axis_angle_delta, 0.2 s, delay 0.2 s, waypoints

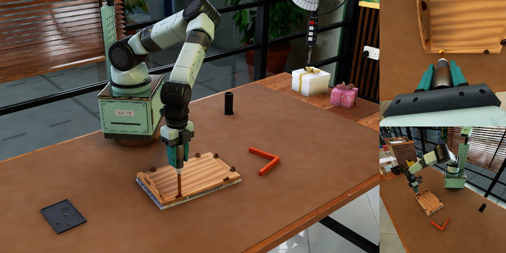R 258 -435 165, 0 0 -100, 65 76 0, 37. Camera 485 -1601 875, -14 88 -45, 99 15 -2

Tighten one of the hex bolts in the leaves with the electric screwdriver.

position: 0.0 0.0 -0.3; rotation: -0.63 0.11 0.77 0.2; gripper: 0.0
